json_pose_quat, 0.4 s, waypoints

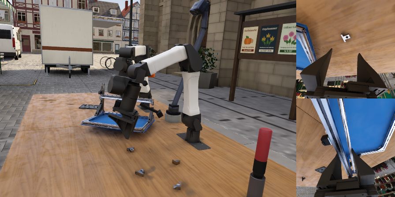R 300 -11 146, 21 -5 -98, 59 81 9, 34. L 382 320 80, 24 -13 -96, 52 85 2, 75. Camera 655 1112 408, -39 -90 -21, -92 39 5
{"right": {"position": [0.300, -0.011, 0.146], "rotation": [0.108, 0.312, 0.944, 0.010], "gripper": 0.034}, "left": {"position": [0.382, 0.320, 0.080], "rotation": [0.133, 0.270, 0.953, -0.028], "gripper": 0.075}}

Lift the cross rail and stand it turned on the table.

{"right": {"position": [0.294, -0.006, 0.136], "rotation": [0.108, 0.355, 0.929, 0.005], "gripper": 0.024}}
